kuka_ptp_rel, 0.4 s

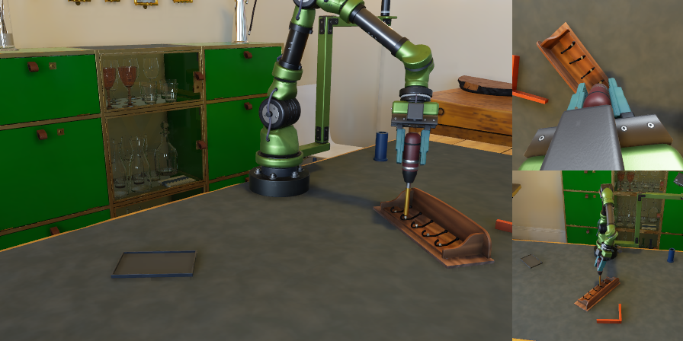R joints -10 11 3 113 -43 60 71, 392 10 160, 19 -31 -93, -85 -53 0, 38. Camera 920 -933 443, -71 65 -29, 68 74 0

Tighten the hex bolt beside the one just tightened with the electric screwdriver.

PTP_REL {A1 -0.12, A2 0.25, A3 -0.06, A4 0.03, A5 -0.10, A6 -0.04, A7 0.70}
GRIP(0.1)
